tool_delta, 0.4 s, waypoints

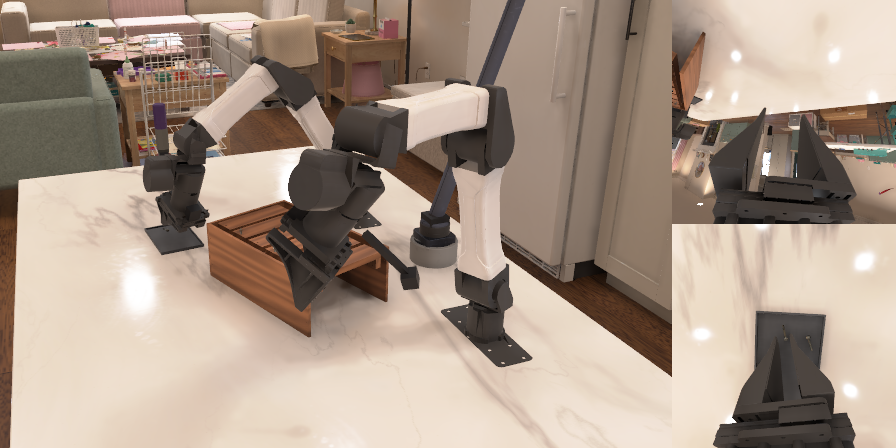R -388 649 1536, -31 90 30, 75 3 67, 16. L -38 486 882, -56 80 19, -33 0 -95, 45. Camera 1443, 0 40 92, 100 0 0

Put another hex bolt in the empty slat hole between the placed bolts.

R492498515497498498500 L500500500
